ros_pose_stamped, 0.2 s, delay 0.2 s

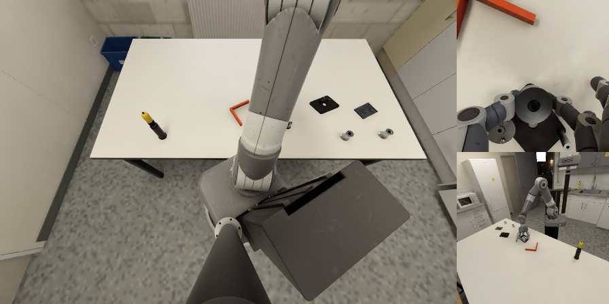R 354 -340 64, 19 -2 -98, 29 -95 7, 27, tips 0 -26 175, 30 94 176, 0 23 178, -30 94 176. Base. Head -30 68. Camera -11 128 764, 32 -19 -93, -50 -87 0
pose: {position: {x: 0.3544, y: -0.3401, z: 0.0639}, orientation: {x: 0.984, y: 0.150, z: 0.095, w: 0.022}}
gripper: {position: 0.0265}
thumb: {thumb_x: 0.0000, thumb_y: -0.0265, thumb_z: 0.1752}
index: {index_x: 0.0303, index_y: 0.0943, index_z: 0.1761}
middle: {middle_x: 0.0000, middle_y: 0.0233, middle_z: 0.1781}
ring: {ring_x: -0.0303, ring_y: 0.0941, ring_z: 0.1762}
base: {forward: 0.0000, left: 0.0000, turn_left: 0.000}
head: {pan: -0.524, tilt: 1.188}

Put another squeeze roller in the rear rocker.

pose: {position: {x: 0.3544, y: -0.3402, z: 0.0544}, orientation: {x: 0.984, y: 0.149, z: 0.095, w: 0.022}}
gripper: {position: 0.0119}
thumb: {thumb_x: 0.0000, thumb_y: -0.0078, thumb_z: 0.1683}
index: {index_x: 0.0303, index_y: 0.0944, index_z: 0.1761}
middle: {middle_x: 0.0000, middle_y: -0.0070, middle_z: 0.1650}
